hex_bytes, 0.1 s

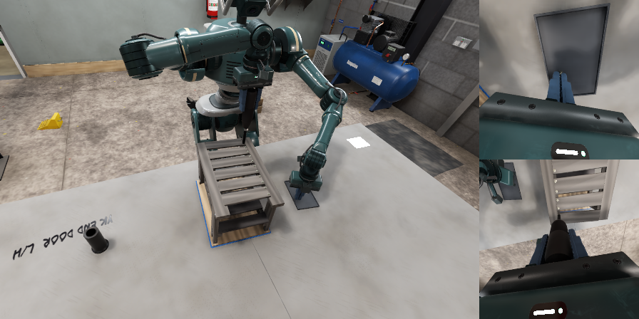R 68 375 647, 0 100 0, -91 0 -42, 37. L 313 718 565, 1 100 0, 99 -1 -12, 2. Base. Camera 735, 7 69 72, 99 -10 0

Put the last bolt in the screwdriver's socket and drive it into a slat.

8038007B6800800800FEE81A7F776D800800800FFF800800800
